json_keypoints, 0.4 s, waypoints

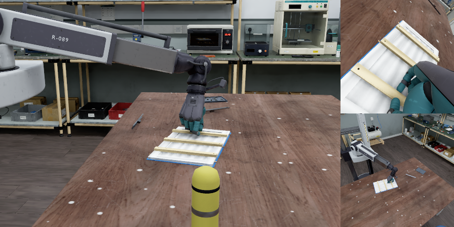R 636 220 767, 8 24 -97, -24 -94 -25, 0, tips 18 33 105, 19 61 105, 7 33 70, -8 29 65, -17 31 57. Base. Camera 653 -992 1165, -9 96 -26, 100 9 0
{"arm": {"points": [626.4, 191.9, 883.1, 638.2, 229.7, 769.3, 633.4, 210.9, 764.4], "thumb": [18.2, 33.4, 104.5], "index": [18.7, 61.5, 104.5], "middle": [6.8, 32.8, 70.2], "ring": [-7.8, 28.7, 64.6], "little": [-17.0, 31.0, 56.7]}, "base": [0.0, 0.0, 0.000]}

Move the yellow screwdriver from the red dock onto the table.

{"arm": {"points": [626.5, 192.0, 883.1, 638.9, 232.2, 770.0, 632.9, 208.5, 763.7], "thumb": [18.2, 29.4, 104.5], "index": [17.7, 66.5, 105.5], "middle": [6.8, 33.8, 78.1], "ring": [-7.5, 28.3, 69.7], "little": [-16.8, 31.0, 62.9]}, "base": [-0.1, 0.0, 0.000]}
